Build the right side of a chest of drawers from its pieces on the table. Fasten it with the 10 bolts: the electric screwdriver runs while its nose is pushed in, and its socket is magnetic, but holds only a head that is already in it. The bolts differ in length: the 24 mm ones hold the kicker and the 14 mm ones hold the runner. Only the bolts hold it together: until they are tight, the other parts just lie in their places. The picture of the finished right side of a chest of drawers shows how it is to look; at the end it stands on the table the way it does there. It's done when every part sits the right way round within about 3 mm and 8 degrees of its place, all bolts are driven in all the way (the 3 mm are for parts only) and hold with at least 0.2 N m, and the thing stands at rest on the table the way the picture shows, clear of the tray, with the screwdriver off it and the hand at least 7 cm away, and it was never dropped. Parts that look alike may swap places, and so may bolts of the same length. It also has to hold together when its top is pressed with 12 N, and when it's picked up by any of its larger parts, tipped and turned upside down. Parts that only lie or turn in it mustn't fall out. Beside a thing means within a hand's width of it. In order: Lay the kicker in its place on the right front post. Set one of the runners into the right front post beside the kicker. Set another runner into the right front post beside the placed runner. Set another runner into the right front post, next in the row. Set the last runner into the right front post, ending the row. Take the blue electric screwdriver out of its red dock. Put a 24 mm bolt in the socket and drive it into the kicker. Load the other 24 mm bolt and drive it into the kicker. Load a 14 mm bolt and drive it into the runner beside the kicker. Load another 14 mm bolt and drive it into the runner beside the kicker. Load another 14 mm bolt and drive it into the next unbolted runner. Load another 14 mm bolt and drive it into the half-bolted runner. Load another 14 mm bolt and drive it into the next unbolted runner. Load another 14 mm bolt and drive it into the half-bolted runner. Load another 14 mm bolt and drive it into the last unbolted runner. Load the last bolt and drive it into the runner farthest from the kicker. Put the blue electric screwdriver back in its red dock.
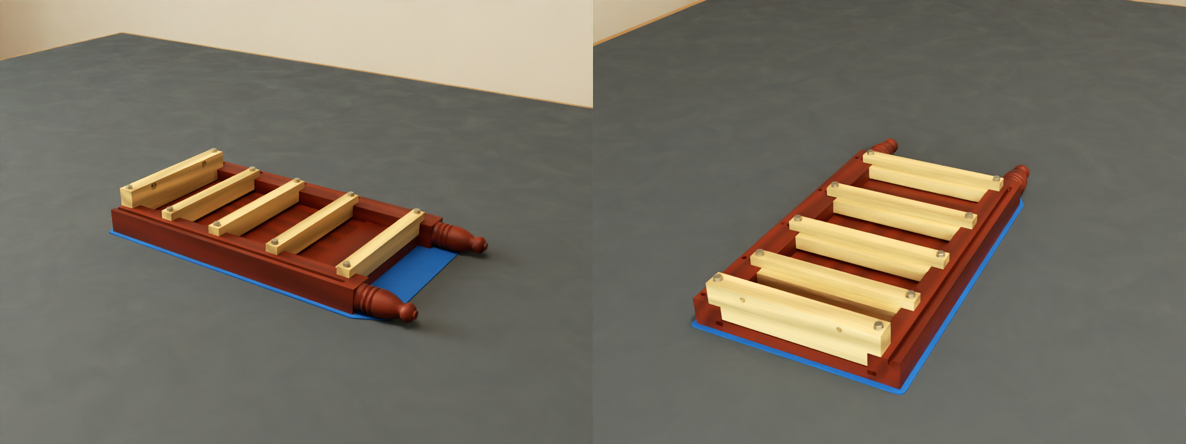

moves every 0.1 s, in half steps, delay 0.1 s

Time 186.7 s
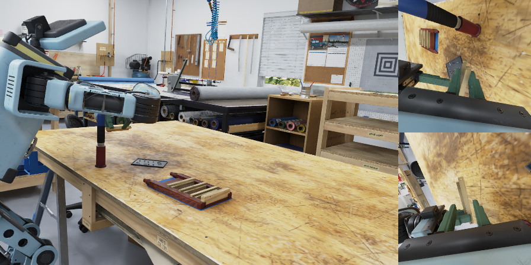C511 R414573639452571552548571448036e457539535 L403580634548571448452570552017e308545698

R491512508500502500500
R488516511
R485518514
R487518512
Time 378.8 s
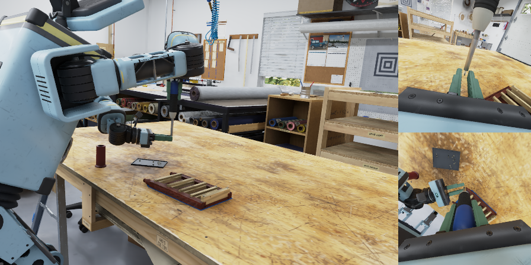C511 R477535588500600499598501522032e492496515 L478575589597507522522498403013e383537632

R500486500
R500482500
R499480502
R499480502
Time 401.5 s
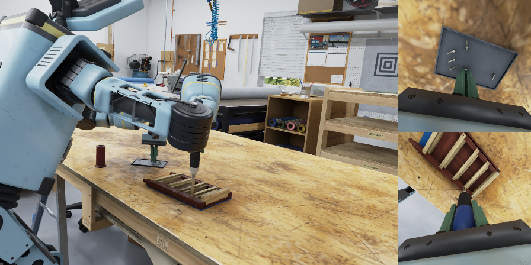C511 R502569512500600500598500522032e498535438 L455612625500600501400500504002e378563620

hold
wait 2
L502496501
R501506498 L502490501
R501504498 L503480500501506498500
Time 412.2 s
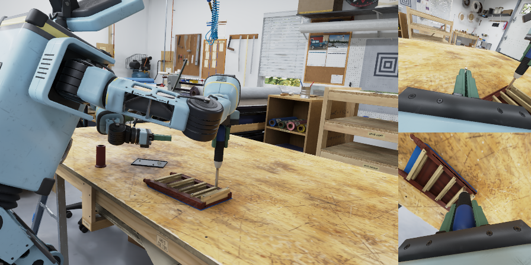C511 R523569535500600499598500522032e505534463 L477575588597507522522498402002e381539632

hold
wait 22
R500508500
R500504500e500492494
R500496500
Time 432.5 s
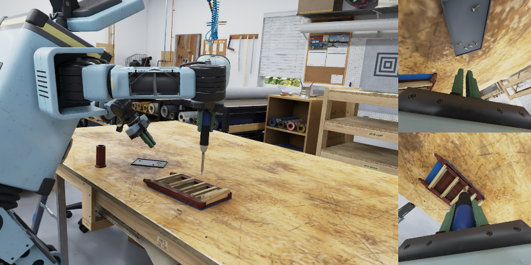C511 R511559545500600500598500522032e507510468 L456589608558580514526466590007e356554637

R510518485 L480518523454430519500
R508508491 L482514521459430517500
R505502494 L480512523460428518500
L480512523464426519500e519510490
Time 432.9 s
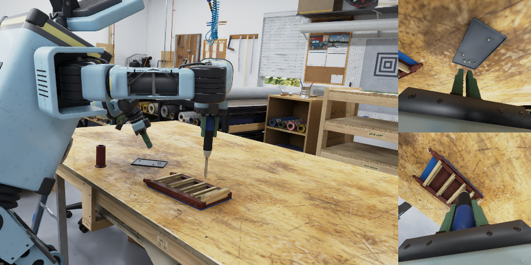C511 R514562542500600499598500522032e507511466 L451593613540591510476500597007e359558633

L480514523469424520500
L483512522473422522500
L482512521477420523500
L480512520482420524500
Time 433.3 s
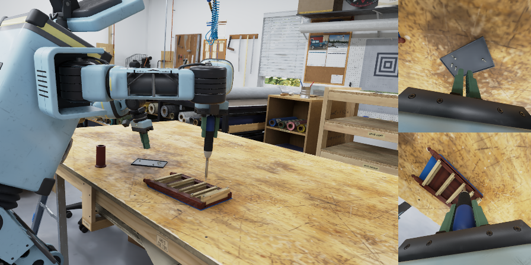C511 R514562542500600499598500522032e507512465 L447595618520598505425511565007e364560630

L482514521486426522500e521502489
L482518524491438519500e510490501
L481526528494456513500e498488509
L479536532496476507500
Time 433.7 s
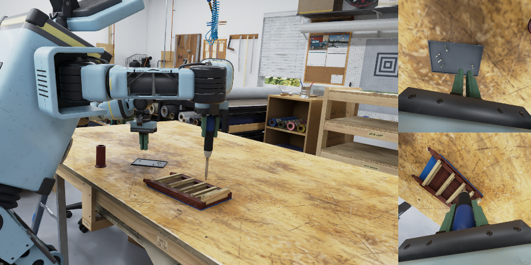C511 R514562542500600499598500522032e507511465 L443599623502600501402502518007e366559630

L482536529500492503500
L486528522
L491516513500500500500
hold
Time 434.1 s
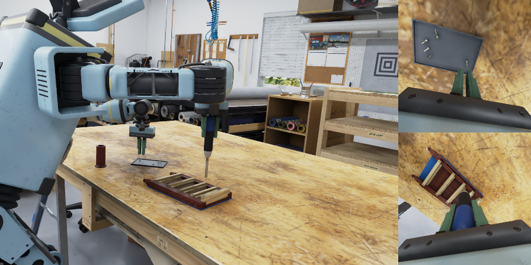C511 R514562542500600499598500522032e507511466 L440606628499600501401499511007e363561630

hold
L500500500
hold
hold
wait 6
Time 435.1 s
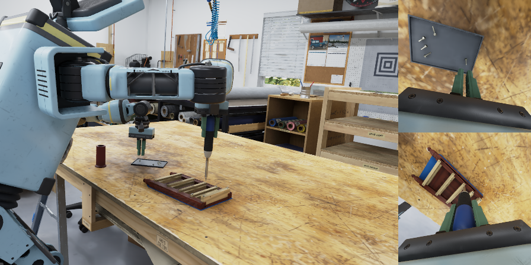C511 R514562542500600499598500522032e507511466 L440606629500600501401500511007e363561630

hold
hold
hold
hold
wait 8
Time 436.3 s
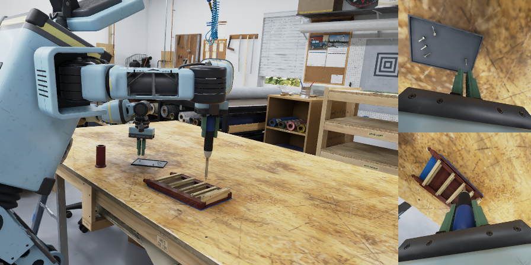C511 R514562542500600499598500522032e507511466 L440606629500600501401500511007e363561630

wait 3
L500500500500500500503
L500502497
L500506494500498500500
L500508494
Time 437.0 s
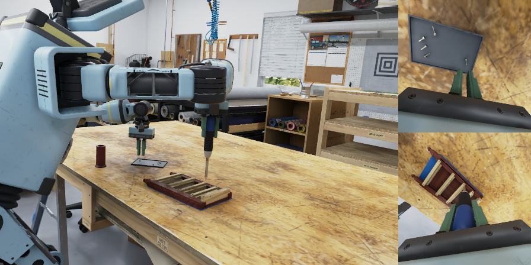C511 R514562542500600499598500522032e507511466 L440607628500600501401500511010e363561630

L500508494500498500500
L498508493500498500500
L499508492500498500500
L499506492
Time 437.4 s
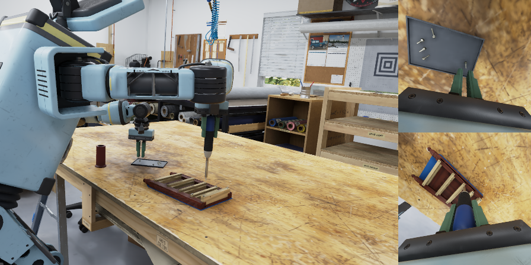C511 R514562542500600499598500522032e507511466 L439609627499600501400499509010e363562629

L498506493500498500500
L498508496
L500510497
L500510500
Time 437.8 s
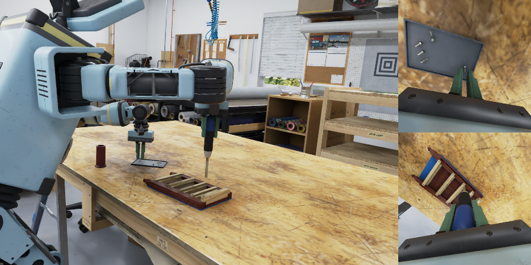C511 R514562542500600499598500522032e507511466 L439610626499600501400499508010e363563629

L500510500
L500510500
L500508500
L500504500
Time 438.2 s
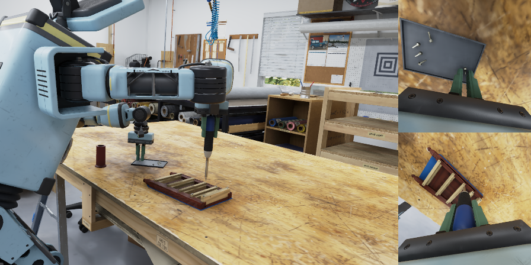C511 R514562542500600499598500522032e507511466 L439612626499600501400499508010e363564628

L500500500
hold
hold
hold
hold
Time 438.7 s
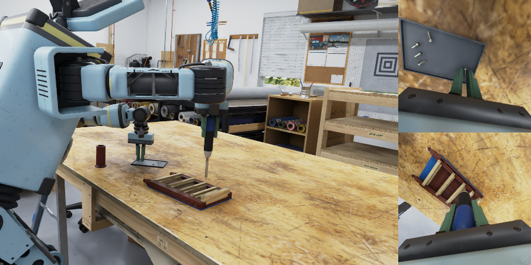C511 R514562542500600499598500522032e507511466 L439612626499600501400499508010e363564628

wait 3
L500500500500500500497
hold
L500500500500498500497
hold
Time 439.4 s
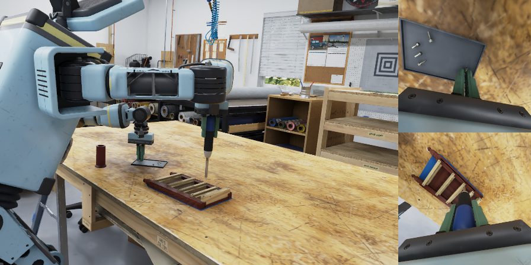C511 R514562542500600499598500522032e507511465 L439612626499600501400499508002e363564628

hold
hold
hold
L500500500500502500505
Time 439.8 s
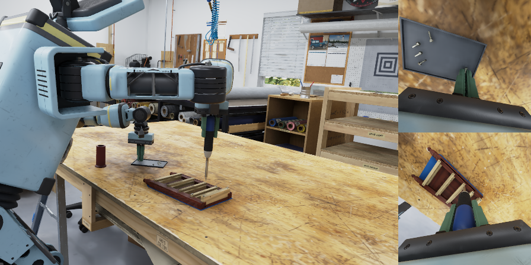C511 R514562542500600499598500522032e507511466 L439612626499600501400499507002e363564628

hold
hold
hold
hold
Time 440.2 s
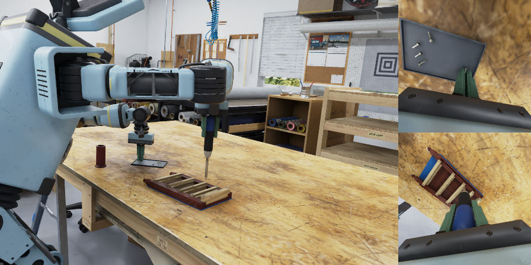C511 R514562542500600499598500522032e507511466 L440612626499600501400499508002e363564628

hold
hold
hold
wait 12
R499500504
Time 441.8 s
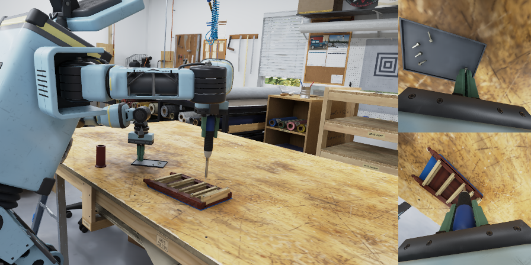C511 R514562542500600499598500522032e507511466 L440612626499600501400499508002e363564628

R496504510
R495508512
R496508507
R500508503
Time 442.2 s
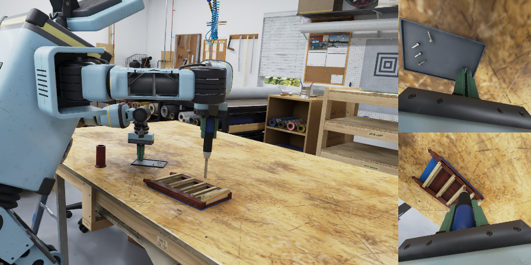C511 R513564544500600499598500522032e507512467 L439612626499600500400499508002e363564628

R500508500
R500508500
R500508500
R500508500
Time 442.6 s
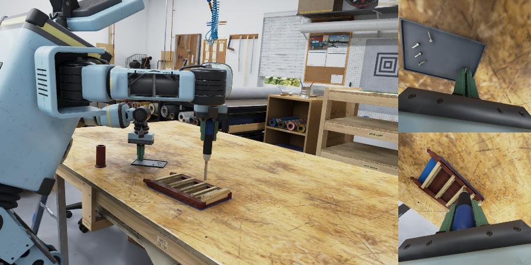C511 R513566544500600499598500522032e507513467 L440612626499600501400499508002e363564628

R498508499
R500510500
hold
R500508500 L500500500
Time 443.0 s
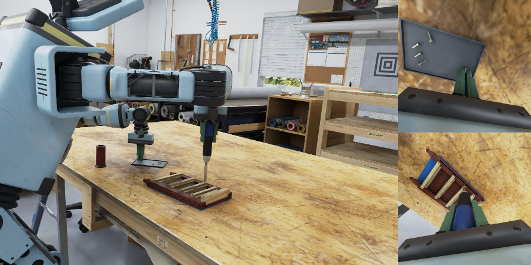C511 R513567544500600499598500522032e507514467 L439612626499600501400499508002e363564628

hold
hold
R498508499
hold
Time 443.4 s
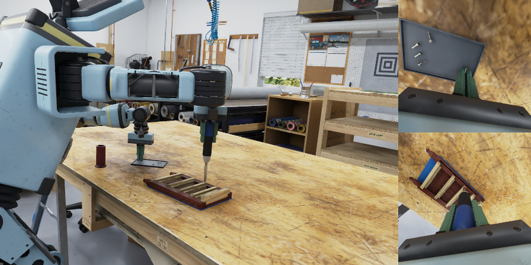C511 R513567544500600499598500522032e507514467 L439612626499600501400499508002e363564628

R500508497
R501508498
R501508498
R501508498
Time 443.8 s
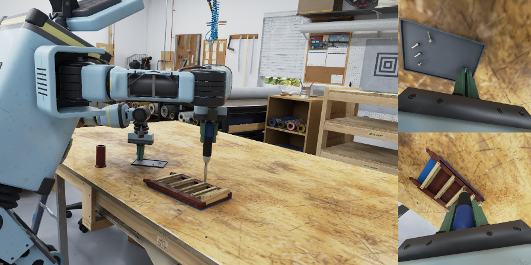C511 R513567544500600500598500522032e507514467 L439612626499600501400499508002e363564628

R503508500
R502508501
R499508502
hold
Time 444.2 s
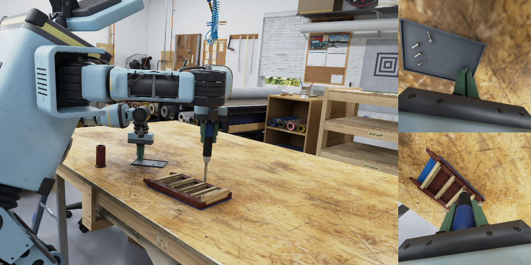C511 R513568544500600499598501522032e507514468 L439612626499600501400499508002e363564628

R497508500
hold
R501508498
hold
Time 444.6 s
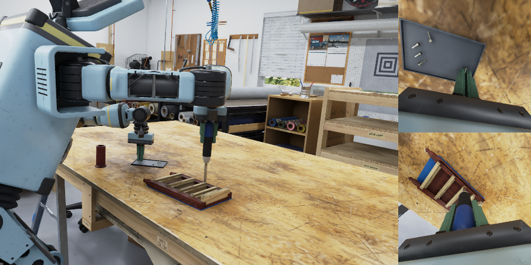C511 R513568544500600499597500522032e507514468 L439612626499600501400499508002e363564628

R501508498
hold
hold
R500508500
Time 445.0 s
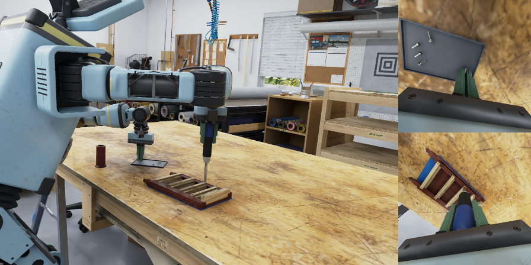C511 R513568544500600499598500522032e507514467 L439612626499600501400499508002e363564628

hold
hold
hold
hold
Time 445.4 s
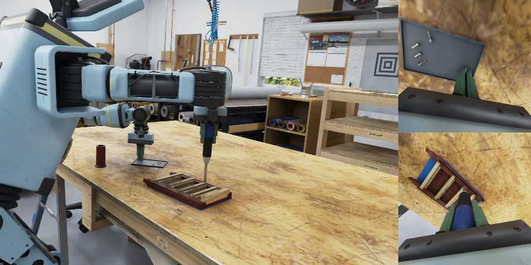C511 R513568544500600499598500522032e507514468 L439612626499600501400499508002e363564628

Re493602508
hold
hold
hold
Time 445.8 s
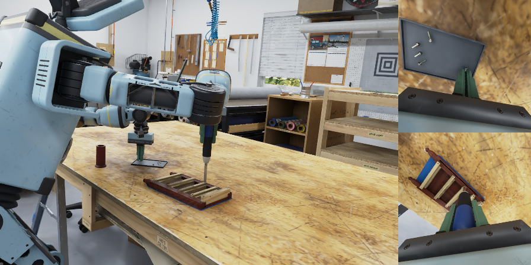C511 R513568544500600499598500522032e506527469 L439612626499600500400499508002e363564628

hold
hold
hold
hold
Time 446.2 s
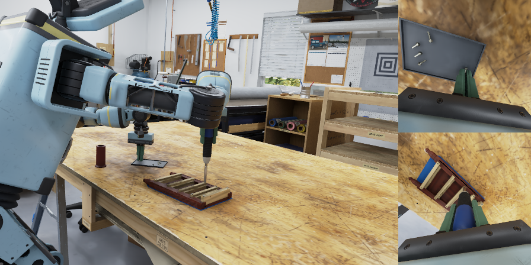C511 R513568544500600499598500522032e506527469 L439612626499600501400499508002e363564628

hold
hold
L500496500
R498504499 L500488500
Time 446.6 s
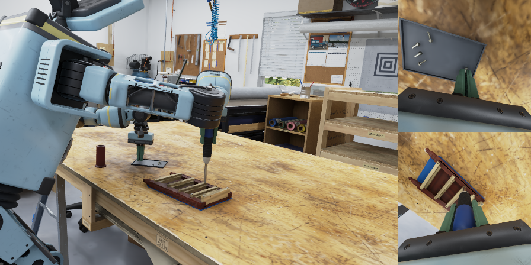C511 R513568544500600499598500522032e506527469 L439612625499600501400499508002e363564628

R498500499 L503478497501506496500
R500496500 L507472492504520493500
R500492500 L512472489505540488500
R500486500 L517478483509560481500
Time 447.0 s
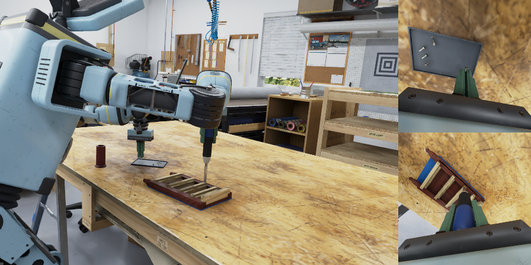C511 R513568544500600499598500522032e506527469 L441607624505600502403505525002e362562630

R499476502 L520484480514572478500
R497472503 L521486476518578479500
R493470508 L522484474521580479500
R488468516e502480515 L521484476527578478500e480484517
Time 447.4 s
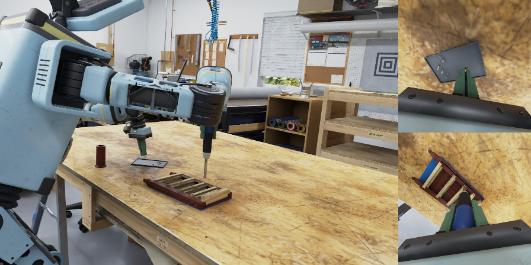C511 R513562545500600499597500522032e507524470 L446603619524597507435511575002e357560632

R480468525e503468524 L520484477531576480500
R471470533 L520484477533574481500
R467468540e498470538 L523484477537574482500
R466468542e498462541 L522484474543572482500
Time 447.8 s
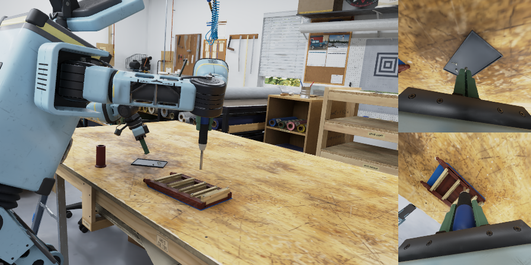C511 R507556552500600499598500522032e507518477 L450599614544589511487494599002e354557635

R465466543 L521482476546570481500
R464468541e493466542 L518484476549568484500
R465464543e491458540 L520480477553566485500
R465470543 L518482476556562485500e501480508
